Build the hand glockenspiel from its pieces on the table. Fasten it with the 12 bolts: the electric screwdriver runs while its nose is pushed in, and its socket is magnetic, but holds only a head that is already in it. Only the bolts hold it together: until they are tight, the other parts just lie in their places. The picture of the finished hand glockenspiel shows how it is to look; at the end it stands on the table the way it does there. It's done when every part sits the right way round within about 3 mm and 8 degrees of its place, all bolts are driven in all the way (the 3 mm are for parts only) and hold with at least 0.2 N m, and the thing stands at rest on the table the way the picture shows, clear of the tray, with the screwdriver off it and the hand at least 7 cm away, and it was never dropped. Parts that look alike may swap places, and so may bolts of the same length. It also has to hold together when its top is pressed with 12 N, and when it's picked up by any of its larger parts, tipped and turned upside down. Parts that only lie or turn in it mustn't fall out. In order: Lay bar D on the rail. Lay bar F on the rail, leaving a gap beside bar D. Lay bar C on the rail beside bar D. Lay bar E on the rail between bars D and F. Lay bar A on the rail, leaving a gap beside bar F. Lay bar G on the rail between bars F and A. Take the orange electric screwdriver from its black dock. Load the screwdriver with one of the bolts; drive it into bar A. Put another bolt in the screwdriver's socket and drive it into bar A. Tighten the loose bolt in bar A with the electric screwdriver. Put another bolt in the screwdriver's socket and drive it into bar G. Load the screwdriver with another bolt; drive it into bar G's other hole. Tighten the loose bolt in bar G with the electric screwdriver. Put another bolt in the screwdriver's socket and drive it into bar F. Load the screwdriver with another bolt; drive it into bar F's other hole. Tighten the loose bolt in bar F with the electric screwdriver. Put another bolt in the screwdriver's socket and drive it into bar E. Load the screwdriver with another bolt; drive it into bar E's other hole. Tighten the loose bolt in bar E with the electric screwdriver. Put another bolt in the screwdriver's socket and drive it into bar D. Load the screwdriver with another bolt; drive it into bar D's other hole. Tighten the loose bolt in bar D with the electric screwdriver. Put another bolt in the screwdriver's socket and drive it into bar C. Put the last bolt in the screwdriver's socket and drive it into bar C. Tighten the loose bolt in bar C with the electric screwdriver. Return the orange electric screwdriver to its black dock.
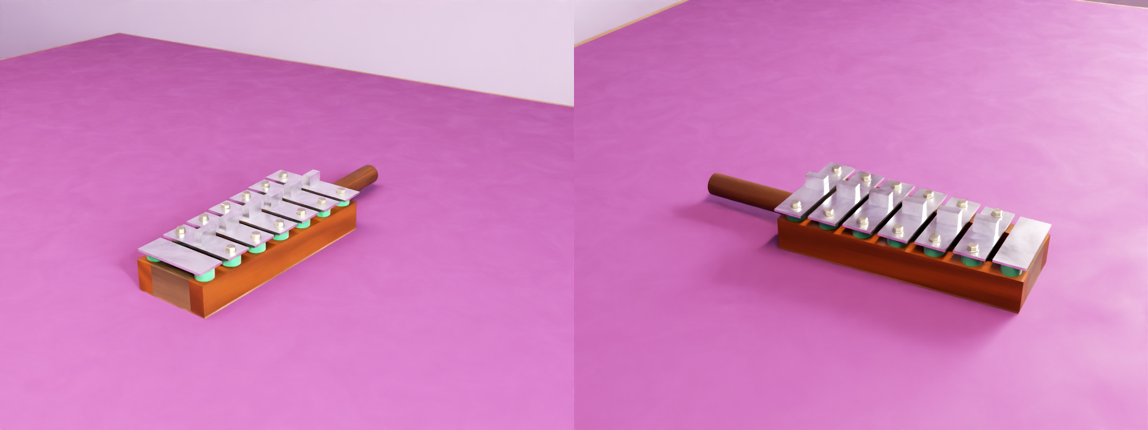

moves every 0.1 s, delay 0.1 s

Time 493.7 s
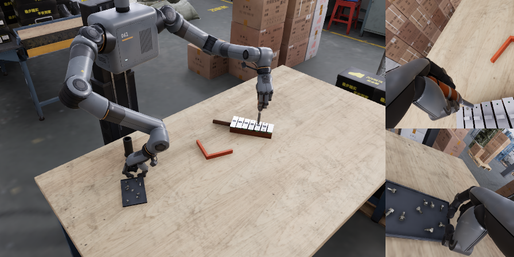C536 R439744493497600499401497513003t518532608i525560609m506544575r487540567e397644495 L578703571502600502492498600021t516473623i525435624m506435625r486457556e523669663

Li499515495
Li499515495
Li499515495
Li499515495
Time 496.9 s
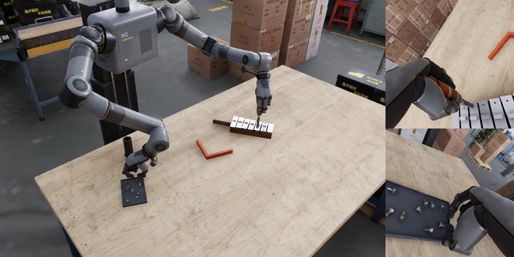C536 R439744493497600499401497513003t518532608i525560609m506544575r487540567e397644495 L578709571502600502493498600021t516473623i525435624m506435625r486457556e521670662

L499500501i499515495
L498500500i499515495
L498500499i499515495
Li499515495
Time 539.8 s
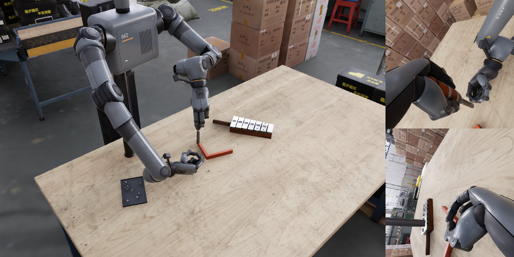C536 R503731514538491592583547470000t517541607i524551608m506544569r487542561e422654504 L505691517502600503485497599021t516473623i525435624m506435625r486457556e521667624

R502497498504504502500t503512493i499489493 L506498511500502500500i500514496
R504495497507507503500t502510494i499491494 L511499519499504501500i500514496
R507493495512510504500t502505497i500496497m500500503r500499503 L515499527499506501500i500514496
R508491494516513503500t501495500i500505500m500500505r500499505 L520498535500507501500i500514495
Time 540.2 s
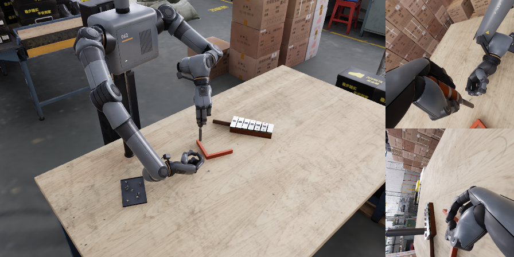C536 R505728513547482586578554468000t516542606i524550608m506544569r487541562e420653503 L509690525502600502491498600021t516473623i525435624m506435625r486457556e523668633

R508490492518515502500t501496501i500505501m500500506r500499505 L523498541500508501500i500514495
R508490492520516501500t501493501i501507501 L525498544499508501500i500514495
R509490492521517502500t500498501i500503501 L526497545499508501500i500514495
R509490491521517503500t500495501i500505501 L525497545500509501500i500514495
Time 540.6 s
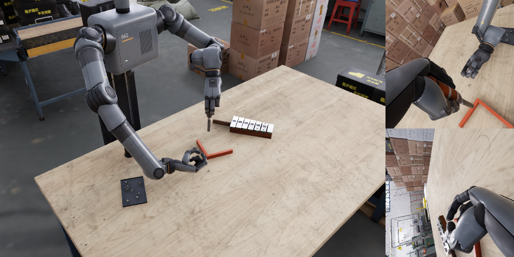C536 R510724508567462564568566469000t517536607i525557609m506544575r487540566e415655501 L520690544501600500503500600021t516473623i525435624m506435625r486457556e526666654

R509490491522517503500t500499500i500501500 L525497544500509501500i500514496
R507491491522517505500t500497500i500503500 L523498541500508501500i500514496
R506491491521516507500t500498500 L519498535500507501500i500514496
R505493490522515505500 L515498527501505500500i500514495
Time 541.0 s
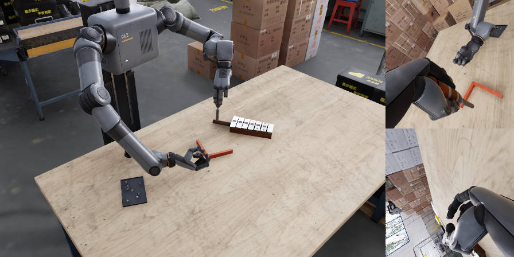C536 R514719503582452530555580477002t517534607i525560609m506544575r487540566e409653499 L529689561500600499516501599021t516473623i525435624m506435625r486457556e525661672

R505494490522514500500 L510498519501504500500i500514495
R505495490522515497500 L506499511i500514495
R504496491523515497500 Li500514495
R503497492523515498500 Li500514496
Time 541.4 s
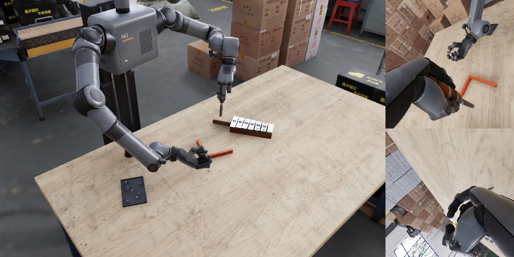C536 R516717498584446494553584494003t517533608i525560609m506544575r487540566e405657500 L533689567500600500519500598021t516473623i525435624m506435625r486457556e524659676

R502497491523515499500 L499499500500500500500i500514496
R501497492523514501500e492504501 Li500514496
R500497492523514503500 Lt503469488i500514495
R501498492523513501500 L500499500i500514495
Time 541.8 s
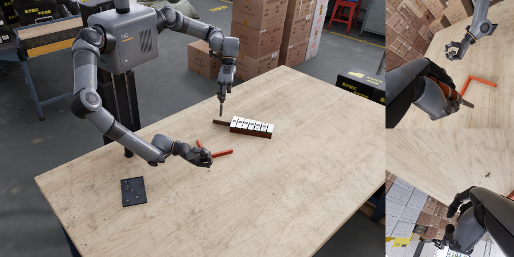C536 R517716492579457458552584512003t517533608i525560609m506544575r487540566e401659500 L532689567500600500519500598021t516473623i525435624m506435625r486457556e524659676

R500500493523513497500 Li500514495
R501499493523513494500 Li500514495
R501500494523514494500 Li500514495
R500501496523514495500e500507503 Li500514495
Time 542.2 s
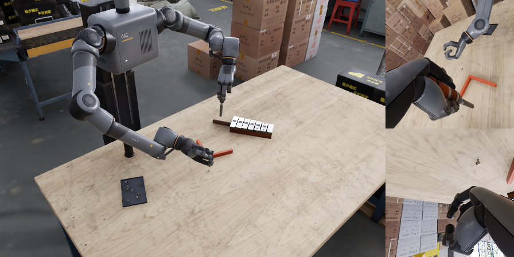C536 R517716488566472430562573529003t517533608i525560609m506544575r487540566e399663502 L532689567500600500519500598021t516473623i525435624m506435625r486457556e524659676

R499501498523514497500 Li500514496
R499501497523514498500 Li500514496
R498501497524513499500 Li500514496
R498501498524513498500 Li500514495
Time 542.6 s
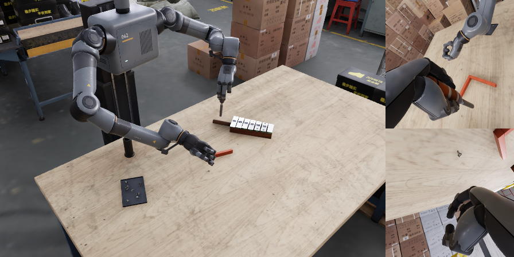C536 R516718486549499413571559539003t517533608i525560609m506544575r487540566e399665503 L532689567500600500519500598021t516473623i525435624m506435625r486457556e525659676

R498501498523513495500 Li500514495
R498502499523513494500e500501501 Lt504469488i500514495
R499502500523514495500 Li500514495
R499501501523514496500 Li500514495
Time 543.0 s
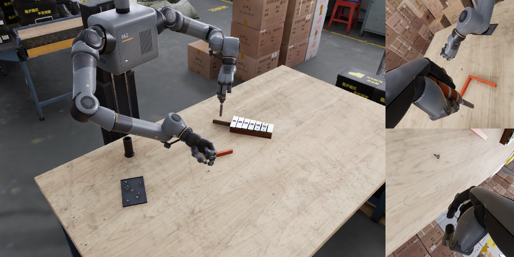C536 R515719485531529409583539541003t517533608i525560609m506544575r487540566e399665503 L532689567500600500519500598021t516473623i525435624m506435625r486457556e525659676

R498502503524513497500 Li500514495
R498501503524513498500 Li500514496
R499501503523514498500 Li500514496
R499501504523514496500 Li500514495
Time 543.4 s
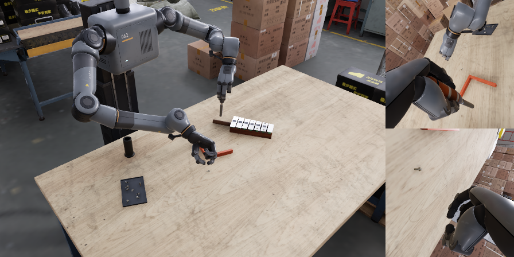C536 R514721487515559421592521533003t517533608i525560609m506544575r487540566e400665503 L532689567500600500519500598021t516473623i525435624m506435625r486457556e525659676

R498501504523514496500 Li500514495
R498500504523514497500 Li500514495
R499499505523515497500 Li500514495
R499499505523515498500 Li500514495
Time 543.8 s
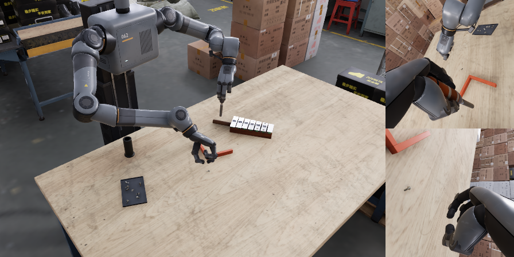C536 R512723489504583444598507517003t517533608i525560609m506544575r487540566e399666504 L532689567500600500519500598021t516473623i525435624m506435625r486457556e525659676

R499499506523515499500e502497499 Li500514495
R499499506523515499500 Li500514496
R499499506523514498500 Li500514496
R498500506520513497500 Li500514496
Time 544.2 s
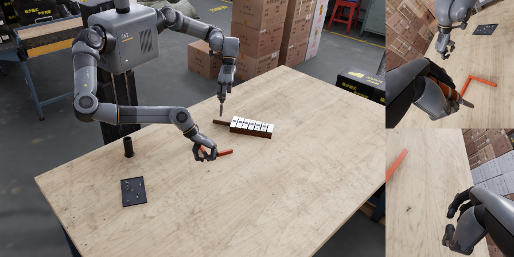C536 R512723493497597477600503496003t517533608i525560609m506544575r487540566e400666504 L533689567500600500519500598021t516473623i525435624m506435625r486457556e524659676

R498499505517511497500 Li500514495
R498499505514509497500 Li500514495
R499499503509507497500 Li500514495
R499500502505504498500 Li500514495
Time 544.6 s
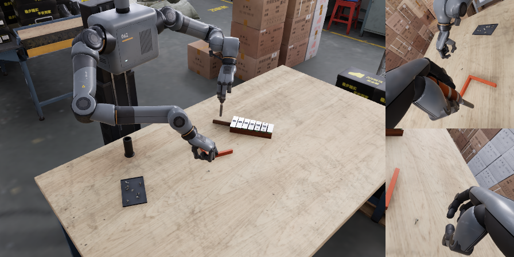C536 R511723496499600498598500482003t517533608i525560609m506544575r487540566e398668505 L532689567500600500519500598021t516473623i525435624m506435625r486457556e524659676

Li500514495
Li500514495
Li500514496
Li500514496
Li500514496
Li500514495
Li500514495
Li500514495
Li500514495
Lt505469488i500514495
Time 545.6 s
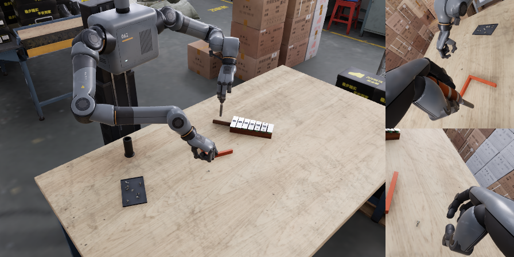C536 R511723496500600500598500481003t517533608i525560609m506544575r487540566e398668505 L532689567500600500519500598021t516473623i525435624m506435625r486457556e524659676

Li500514495
Li500514496
Li500514496
Lt503469488i500514496
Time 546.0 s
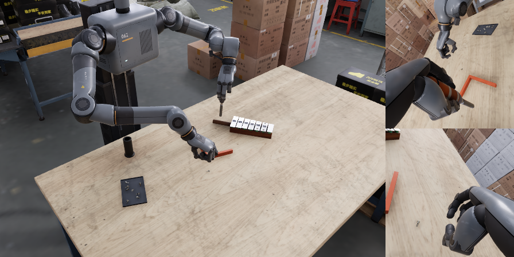C536 R511723496500600500598500481003t517533608i525560609m506544575r487540566e398668505 L532689567500600500519500598021t517473623i525434624m506435625r486457556e524659676

Li500514495
Li500514495
Li500514495
Li500514495
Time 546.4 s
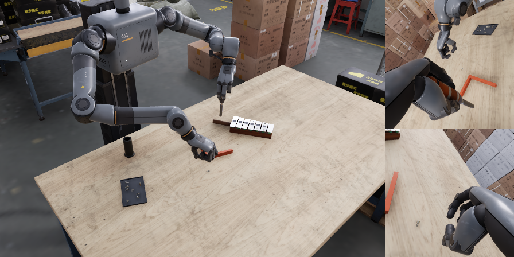C536 R511723496500600500598500481003t517533608i525560609m506544575r487540566e398668505 L532689567500600500519500598021t517473623i525435624m506435625r486457556e524659676

Li500514496
Li500514496
Li500514496
Li500514495
Li500514495
Li500514495
Li500514495
Li500514496
Li500514496
Li500514496
Li500514495
Li500514495
Li500514495
Li500514495
Li500514496
Li500514496
Lt503469488i500514496
Li500514495
Li500514495
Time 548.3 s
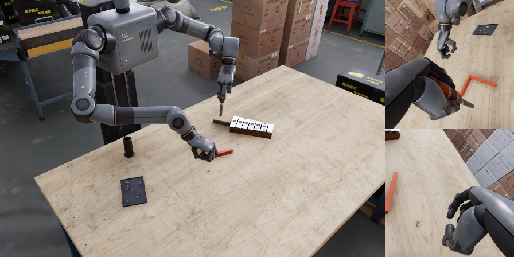C536 R511723496500600500598500481003t517533608i525560609m506544575r487540566e398668505 L532689567500600500519500598021t516473623i525435624m506435625r486457556e524659676

Li500514495
Li500514495
Li500514495
Li500514496
Li500514496
R500497501500503500500 Li500514496
R500494502500507500500 Li500514495
